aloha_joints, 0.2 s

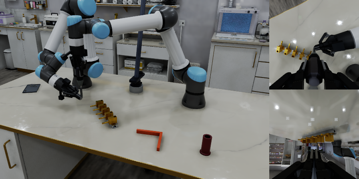R joints -22 4 141 107 34 47, 419 -206 99, 0 90 -44, -100 0 0, 3. L joints 48 28 68 96 90 26, 421 -183 257, 0 0 -100, -38 -93 0, 34. Camera 1453 545 674, -86 -33 -39, -36 93 1
[0.840, 0.487, 1.191, 1.681, 1.572, 0.451, 0.40, -0.389, 0.071, 2.463, 1.875, 0.591, 0.820, 0.03]

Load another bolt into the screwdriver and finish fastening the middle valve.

[0.841, 0.488, 1.189, 1.679, 1.573, 0.449, 0.00, -0.389, 0.070, 2.462, 1.872, 0.591, 0.818, 0.00]
